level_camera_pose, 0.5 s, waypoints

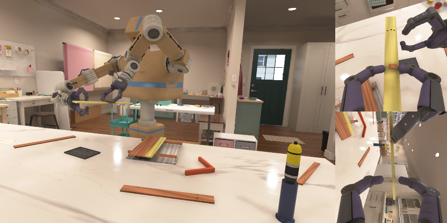R -354 117 901, 82 0 -57, 0 -100 0, 30, tips 0 -24 130, 0 23 131. L -285 119 945, -41 72 -56, -81 0 59, 25, tips 0 22 130, 0 -20 131. Base. Camera 378, 1 16 99, 100 -4 0
R412529475582500443500400500030t500500500i500500500 L429530486459572444419500559025t500500500i500500500 B500500500

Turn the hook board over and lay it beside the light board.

R419528469582500443500400500029 L429530486459572444419500559011t500486491i500520489
